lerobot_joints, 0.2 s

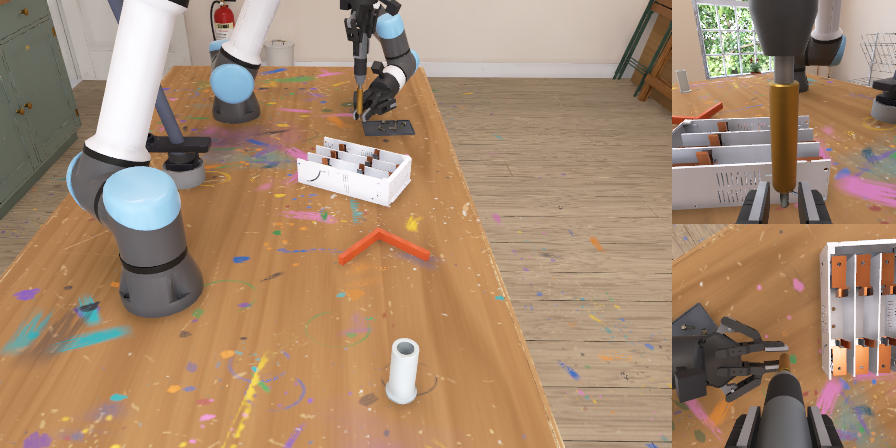R joints 46 26 66 93 90 76, 441 163 1051, 0 0 -100, -50 -87 0, 32. L joints -11 27 110 67 43 14, 451 180 868, -49 -84 -23, -86 50 -2, 21. Camera 396 -1185 1437, -1 83 -56, 100 1 0
{"right_j1.pos": 45.7, "right_j2.pos": 26.2, "right_j3.pos": 65.9, "right_j4.pos": 92.9, "right_j5.pos": 89.6, "right_j6.pos": 75.6, "right_grip.pos": 38, "left_j1.pos": -11.0, "left_j2.pos": 26.7, "left_j3.pos": 110.2, "left_j4.pos": 66.5, "left_j5.pos": 42.7, "left_j6.pos": 13.8, "left_grip.pos": 24}

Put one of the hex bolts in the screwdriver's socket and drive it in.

{"right_j1.pos": 45.7, "right_j2.pos": 26.2, "right_j3.pos": 65.5, "right_j4.pos": 92.6, "right_j5.pos": 89.7, "right_j6.pos": 75.6, "right_grip.pos": 26, "left_j1.pos": -11.0, "left_j2.pos": 26.8, "left_j3.pos": 110.2, "left_j4.pos": 66.4, "left_j5.pos": 42.7, "left_j6.pos": 13.7, "left_grip.pos": 28}
